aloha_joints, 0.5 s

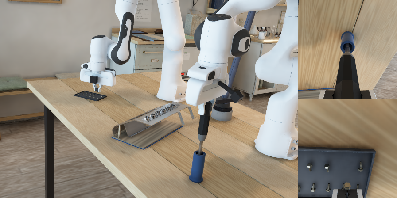R joints -36 17 15 153 -14 12 -44, 448 -488 46, 0 3 -100, -57 82 2, 2. L joints -38 -13 34 144 10 47 -84, 505 392 247, 0 0 -100, 95 31 0, 28. Camera 1229 1119 595, -54 -78 -31, -83 55 8
[-0.672, -0.222, 0.599, 2.514, 0.173, 0.821, -1.461, 0.35, -0.634, 0.291, 0.254, 2.665, -0.238, 0.214, -0.765, 0.02]

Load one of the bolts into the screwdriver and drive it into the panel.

[-0.637, -0.324, 0.630, 2.346, 0.211, 1.069, -1.415, 0.00, -0.812, 0.202, 0.542, 2.625, 0.290, 0.510, -0.768, 0.00]
